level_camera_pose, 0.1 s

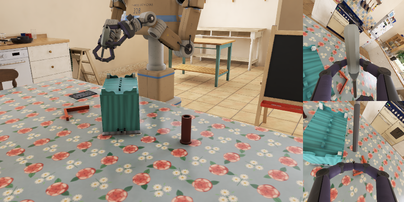R -257 230 1269, -18 71 -68, -95 -31 -8, 0, tips 0 -7 129, 0 6 130. L -206 110 1145, -79 34 -50, -57 -70 42, 23, tips 0 20 145, 0 -20 146. Base. Camera 494, 0 33 94, 100 1 0
R436558567482571432405469492000t500500500i500500500 L448528536421534450443430542023t500500500i500500500 B500500500

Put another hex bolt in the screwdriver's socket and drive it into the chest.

R436558567482570431405469493000t500504498i500492495 L448529537421535449442430542008t500475489i500539478
